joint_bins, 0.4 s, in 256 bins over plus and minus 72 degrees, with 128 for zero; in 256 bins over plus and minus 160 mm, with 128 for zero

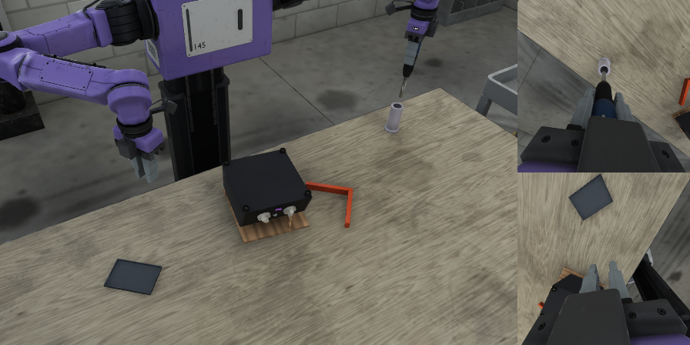R joints 105 77 78 119 -50 -110 136, 432 -322 232, 0 1 -100, -86 -52 0, 20. L joints 124 108 72 115 -42 -136 91, 347 510 262, 0 0 -100, 52 -86 0, 34. Torso joints 761. Base. Camera 1193 -460 919, -64 35 -68, 48 88 1

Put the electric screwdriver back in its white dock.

128 128 128 128 129 128 128 54 133 131 118 130 119 135 123 0 127 128 128 128
